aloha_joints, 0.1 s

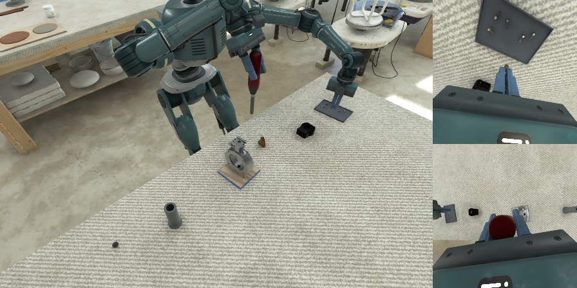R joints 113 34 -78 100 -92 95 -123, 500 -110 406, 48 8 -87, 16 -99 0, 35. L joints 79 48 -89 68 -86 77 127, 555 335 73, 1 -14 -99, 95 31 -3, 3. Torso joints 354. Base. Camera 973 -618 836, -56 40 -73, 63 78 -5
[1.385, 0.840, -1.557, 1.181, -1.504, 1.350, 2.208, 0.03, 1.967, 0.593, -1.361, 1.741, -1.607, 1.655, -2.150, 0.32, 0.354, 0.000, 0.000, 0.000]

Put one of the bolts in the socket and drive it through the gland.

[1.365, 0.851, -1.511, 1.230, -1.444, 1.338, 1.983, 0.03, 1.969, 0.592, -1.360, 1.741, -1.605, 1.657, -2.149, 0.00, 0.354, 0.000, 0.000, 0.000]
